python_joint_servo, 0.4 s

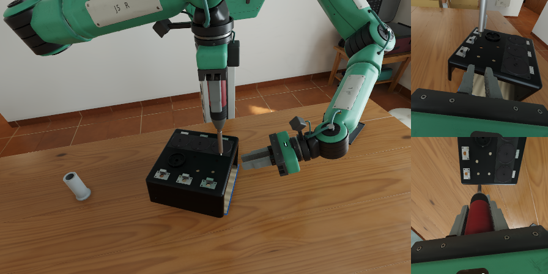R joints 77 33 -74 103 81 -101 -8, 575 -126 367, 0 1 -100, -96 26 0, 36. L joints 49 22 -74 69 -48 52 -99, 585 -57 167, -18 -93 -33, -97 22 -8, 19. Torso joints 784. Camera 963 -194 624, -74 7 -67, 16 98 -8
right.servo_j([1.340, 0.581, -1.286, 1.789, 1.412, -1.755, -0.139])
right.gripper.move(0.036)
left.servo_j([0.856, 0.381, -1.295, 1.201, -0.846, 0.916, -1.722])
left.gripper.move(0.019)
torso.move(0.784)

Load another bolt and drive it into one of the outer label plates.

right.servo_j([1.284, 0.671, -1.301, 1.748, 1.363, -1.687, -0.270])
right.gripper.move(0.000)
left.servo_j([1.036, 0.144, -1.414, 0.925, -0.967, 1.069, -1.698])
